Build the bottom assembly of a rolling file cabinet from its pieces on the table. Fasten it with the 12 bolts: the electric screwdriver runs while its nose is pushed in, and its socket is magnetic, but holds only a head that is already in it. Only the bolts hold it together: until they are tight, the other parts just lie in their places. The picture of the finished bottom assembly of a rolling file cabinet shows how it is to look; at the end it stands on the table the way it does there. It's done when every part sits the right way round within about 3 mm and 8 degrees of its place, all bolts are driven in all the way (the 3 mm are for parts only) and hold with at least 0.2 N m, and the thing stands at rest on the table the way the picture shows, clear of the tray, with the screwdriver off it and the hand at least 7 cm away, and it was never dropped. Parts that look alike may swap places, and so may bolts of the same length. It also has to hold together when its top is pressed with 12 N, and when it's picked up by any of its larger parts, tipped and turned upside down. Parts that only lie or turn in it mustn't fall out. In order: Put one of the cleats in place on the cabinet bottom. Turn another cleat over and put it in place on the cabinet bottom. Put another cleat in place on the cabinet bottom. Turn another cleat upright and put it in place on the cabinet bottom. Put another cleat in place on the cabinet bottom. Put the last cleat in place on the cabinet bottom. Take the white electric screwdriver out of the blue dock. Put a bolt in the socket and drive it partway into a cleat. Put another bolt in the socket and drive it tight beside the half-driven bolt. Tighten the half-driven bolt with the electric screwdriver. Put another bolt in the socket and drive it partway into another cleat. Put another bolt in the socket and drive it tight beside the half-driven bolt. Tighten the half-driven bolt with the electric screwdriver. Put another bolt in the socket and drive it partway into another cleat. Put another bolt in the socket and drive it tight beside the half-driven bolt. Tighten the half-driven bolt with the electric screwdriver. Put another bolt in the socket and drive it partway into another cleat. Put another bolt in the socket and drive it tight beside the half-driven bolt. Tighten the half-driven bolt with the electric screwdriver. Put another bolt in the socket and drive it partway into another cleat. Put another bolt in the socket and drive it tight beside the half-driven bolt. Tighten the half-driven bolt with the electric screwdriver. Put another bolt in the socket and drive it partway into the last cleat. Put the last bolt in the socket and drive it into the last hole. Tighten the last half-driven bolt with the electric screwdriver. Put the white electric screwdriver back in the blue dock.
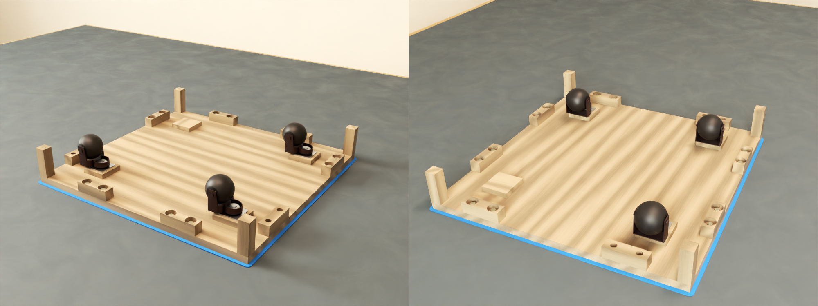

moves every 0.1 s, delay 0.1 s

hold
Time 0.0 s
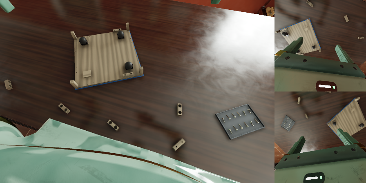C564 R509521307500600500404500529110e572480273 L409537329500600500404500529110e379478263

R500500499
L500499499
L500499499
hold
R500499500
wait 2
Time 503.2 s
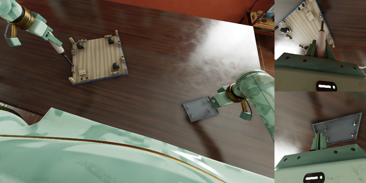C564 R586632299500600500404500472003e607586230 L406593360514595528411500545030e364529281

hold
hold
hold
hold
L500499499
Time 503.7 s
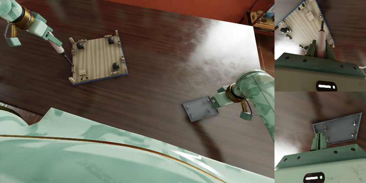C564 R586632299500600500404500472003e607586230 L406593360514595528411500545030e364529281

L499501500
L499502500
L500501500
L501500499
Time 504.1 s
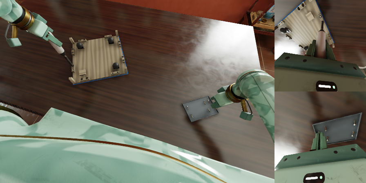C564 R586632299500600500404500472003e607586230 L406593360514595528411500545030e364529281

L501500499
L500500499
L500500500
L500500501
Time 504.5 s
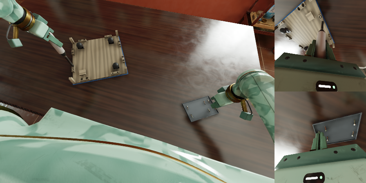C564 R586632299500600500404500472003e607586230 L406594360514595528411500545030e364529282

L499500500
L498500499
L498500498
L498500497
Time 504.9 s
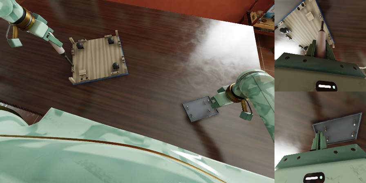C564 R586632299500600500404500472003e607586230 L405594360515595528411500545030e364529282

L500500497
L501500498
L502500499
L502500500
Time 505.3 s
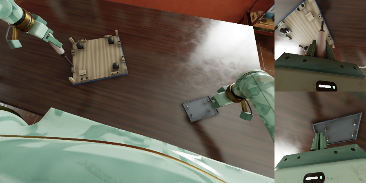C564 R586632299500600500404500472003e607586230 L405594359514595529411500545030e364528281

L501501502
L500501503
L499501502
L498501500
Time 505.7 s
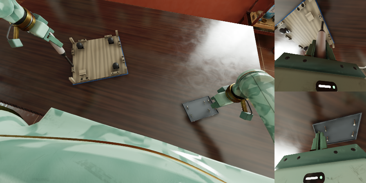C564 R586632299500600501404500472003e607586230 L406594360514595528411500545030e364529282

L499501499
L500501498
hold
hold
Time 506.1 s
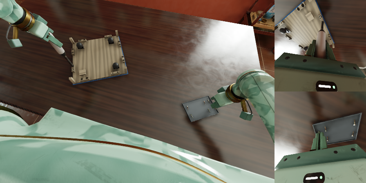C564 R586632299500600501404500472003e607586230 L405594360514595528411500545030e364529282

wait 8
L500500500
L499499500
hold
L500498500
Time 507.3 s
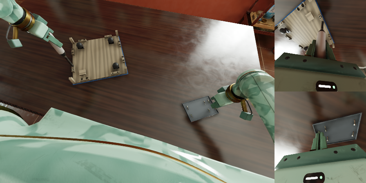C564 R586632299500600500404500472003e607586230 L405594360514595528411500545030e364529281

L500497500
hold
hold
L501499500
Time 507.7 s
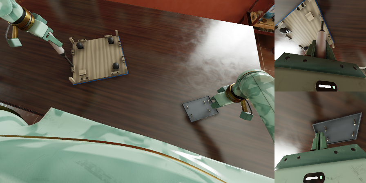C564 R586631299500600500404500472003e607586230 L405594360514595528411500545030e364529281

hold
L500500499
L499500498
L498500498
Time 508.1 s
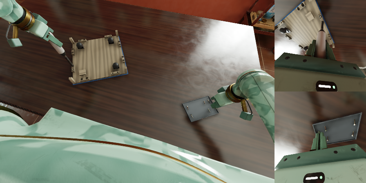C564 R586631299500600500404500472003e607586230 L405594360514595528411500545030e364529282

L499500498
L500500498
L502499498
L502499499
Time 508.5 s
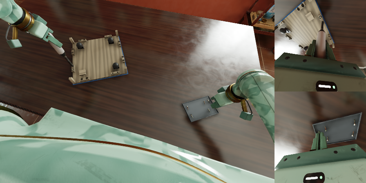C564 R586632299500600500404500472003e607586230 L405594360514595529411500545030e364528281

L501499501
L500499502
hold
L499500501
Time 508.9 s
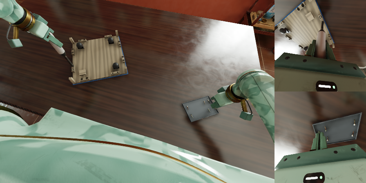C564 R586632299500600500404500472003e607586230 L406594360514595528411500545030e364529282

L498500500
L498500498
L499500497
L500500497
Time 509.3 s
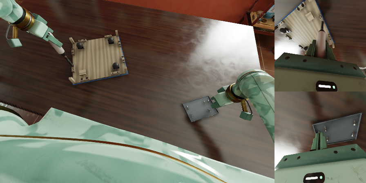C564 R586632299500600501404500472003e607586230 L405594360515595528411501545030e364529281

L501501499
L501501501
hold
hold
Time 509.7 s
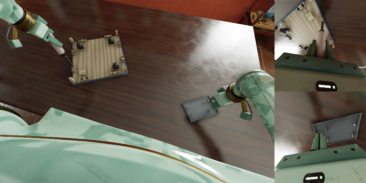C564 R586632299500600501404500472003e607586230 L405594360514595528411500545030e364529282

hold
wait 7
L500502499
L500503499
L500504499
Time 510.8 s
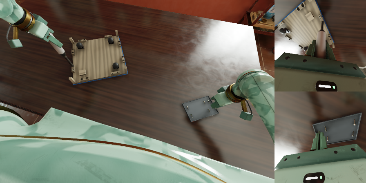C564 R586632299500600501404500472003e607586230 L405594360514595528411500545030e364529282

L500505500
hold
hold
L499503499
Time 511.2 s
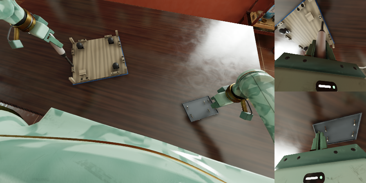C564 R586632299500600501404500472003e606586230 L405595360514595528411500545030e364529282

hold
hold
L500503500
hold
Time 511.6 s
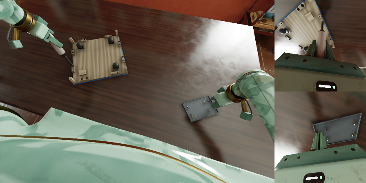C564 R586632299500600501404500472003e606586230 L405595360514595529411500545030e364529281

L500504499
hold
L499504499
hold
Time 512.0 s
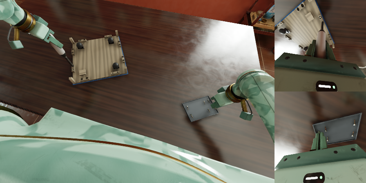C564 R586632299500600501404500472003e606586230 L405595360514595529411500545030e364529282

L500504499
L500504499
hold
hold
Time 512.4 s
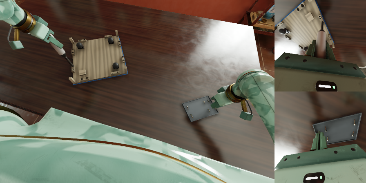C564 R586632299500600501404500472003e606586230 L405595360514595529411500545030e364529281

hold
hold
hold
hold
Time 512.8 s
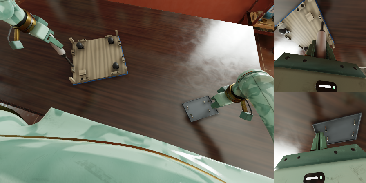C564 R586632299500600501404500472003e606586230 L405595360514595529411500545030e364529281

hold
hold
hold
L500504499
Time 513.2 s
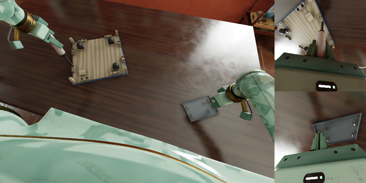C564 R586632299500600501404500472003e606586230 L405595360514595529411500545030e364529281

hold
L500504499
hold
L500504500
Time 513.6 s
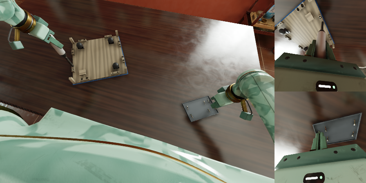C564 R586632299500600501404500472003e606586230 L405595360514595529411500545030e364529281

hold
hold
hold
hold
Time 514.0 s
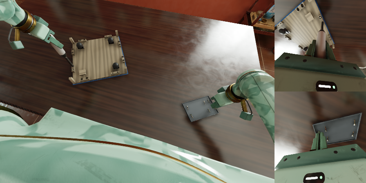C564 R586632299500600501404500472003e607586230 L405596360514595528411500545030e364529282

L499504499
hold
hold
hold
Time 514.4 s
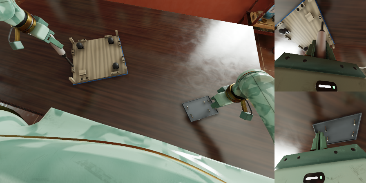C564 R586632299500600501404500472003e606586230 L405596360514595529411500545030e364529282

L500504500
hold
hold
L499503500
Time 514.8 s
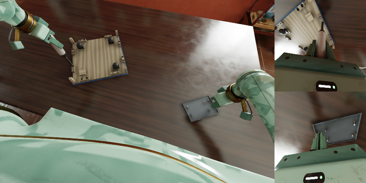C564 R586632299500600501404500472003e606586230 L405596360514595528411500545030e364529282

hold
hold
hold
L500504500
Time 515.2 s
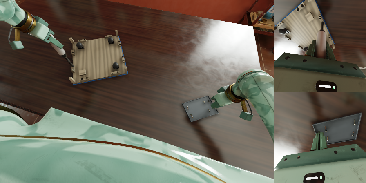C564 R586632299500600501404500472003e606586230 L405596360515595528411500545030e364529282

hold
hold
hold
L500504499
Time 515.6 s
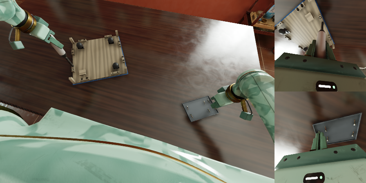C564 R586632299500600501404500472003e606586230 L405596360514595528411500545030e364529282

hold
hold
hold
hold
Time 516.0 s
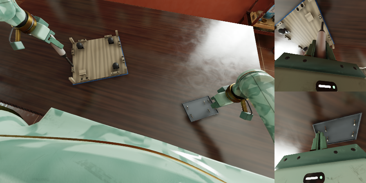C564 R586632299500600501404500472003e606586230 L405596360514595528411500545030e364529282

hold
hold
hold
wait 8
L499501499
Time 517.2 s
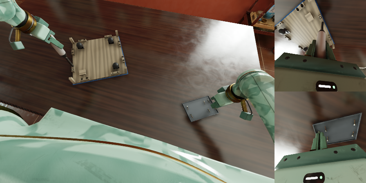C564 R586632299500600501404500472003e606586230 L405596360514595528411500545030e364529282

L500495499
L501490497
L502487495
L503486491
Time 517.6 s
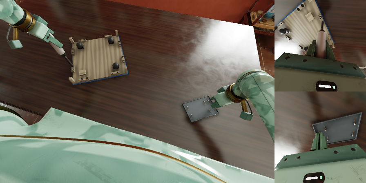C564 R586631299500600500404500472003e607586230 L406594359514595528411500545030e364528281

L505492486
L504499485
L502504489
L500505494
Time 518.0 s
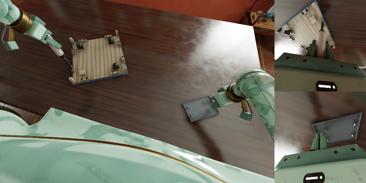C564 R586631299500600500404500472003e607586230 L407592354514595528411500545030e363524278

L500503498
L500501500
L500501500
L500502499
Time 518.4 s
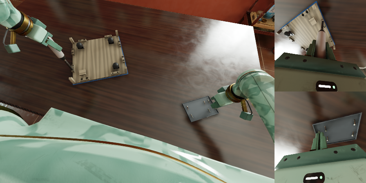C564 R586631299500600500404500472003e607586230 L407594353514595528411500545030e363524278

L500503499
L500504499
L500505499
hold
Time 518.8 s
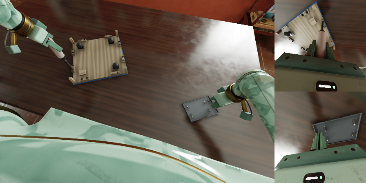C564 R586632299500600501404500472003e606586230 L407594353514595529411500545030e363524278

R500500500
L500504500
hold
L499503499
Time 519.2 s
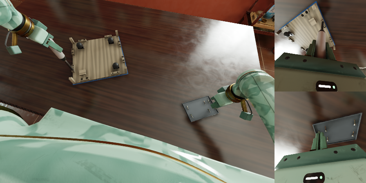C564 R586632299500600501404500472003e606586230 L407595354514595528411500545030e363524278

hold
L500502499
L500501499
L500500500
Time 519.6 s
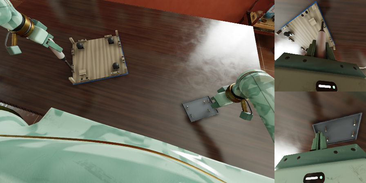C564 R586632299500600501404500472003e606586230 L407595353514595529411500545030e363524278

hold
hold
hold
hold
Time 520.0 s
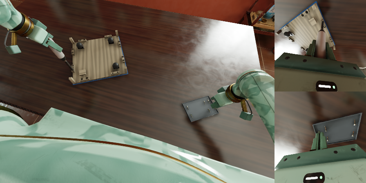C564 R586632299500600501404500472003e607586230 L407594353514595528411500545030e363524278

hold
hold
hold
hold
